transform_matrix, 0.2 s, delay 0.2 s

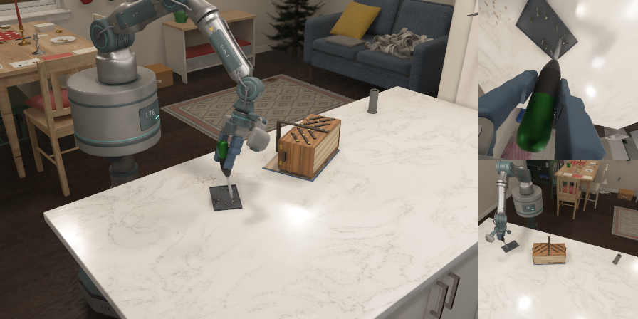R 599 -280 924, -19 -33 -92, 85 -52 1, 36. Base. Camera 1124 -1556 1674, -31 83 -47, 94 35 -1
matrix: 0.483 0.854 -0.194 0.599 0.786 -0.520 -0.333 -0.280 -0.385 0.008 -0.923 0.924; gripper: 0.036
base: 0.000 0.000 0.000

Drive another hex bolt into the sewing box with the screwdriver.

matrix: 0.672 0.740 0.012 0.545 0.740 -0.672 0.015 -0.327 0.019 -0.002 -1.000 0.906; gripper: 0.000
base: 0.000 0.000 0.001
